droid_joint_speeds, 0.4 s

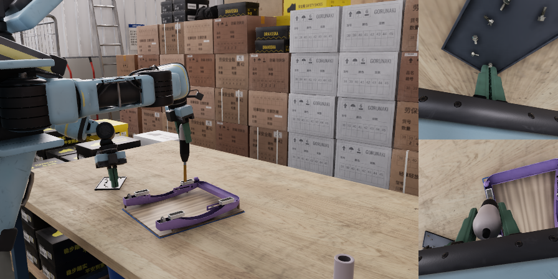R joints 114 1 -92 49 82 -83 58, 655 -22 213, 21 -2 -98, -16 -99 -1, 35. L joints 86 46 -84 83 94 -67 -73, 510 235 18, -9 -35 -93, 97 -26 0, 2. Torso joints 440. Base. Camera -234 -1089 514, 67 71 -22, 72 -69 -2

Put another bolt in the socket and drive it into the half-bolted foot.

[-0.01, -0.01, 0.00, -0.03, -0.01, 0.01, -0.01, 1.00, 0.00, 0.00, 0.00, 0.00, 0.00, 0.00, 0.00, 1.00, 0.000, 0.000, 0.000, 0.000]
